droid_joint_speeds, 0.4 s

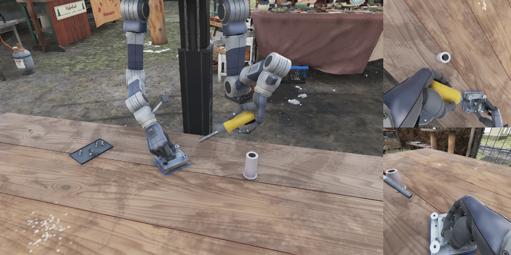R joints 5 16 -32 77 36 -50 8, 475 69 44, -19 51 -84, 94 34 0, 0, tips 18 40 106, 19 54 107, 7 45 63, -10 43 56, -22 42 51. L joints 38 15 -2 106 33 -114 68, 416 275 168, 21 -86 -47, -26 -52 82, 28, tips 15 -24 124, 23 -68 124, 6 -66 123, -10 -43 56, -22 -42 51. Torso joints 620. Base. Camera 1216 359 662, -81 -24 -54, -26 96 -4

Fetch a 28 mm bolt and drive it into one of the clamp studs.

[0.00, 0.00, 0.00, 0.00, 0.00, 0.00, 0.00, 1.00, 0.000, 0.000, 0.000, 0.000, 0.000, 0.000, 0.000, 0.000, 0.000, 0.000, 0.000, 0.000, 0.000, 0.000, 0.000, -0.06, -0.32, 0.07, -0.09, 0.15, 0.29, 0.30, 0.86, 0.000, 0.000, 0.000, 0.000, 0.000, 0.000, 0.000, 0.000, 0.000, 0.000, 0.000, 0.000, 0.000, 0.000, 0.000, 0.000, 0.000, 0.000, 0.000]
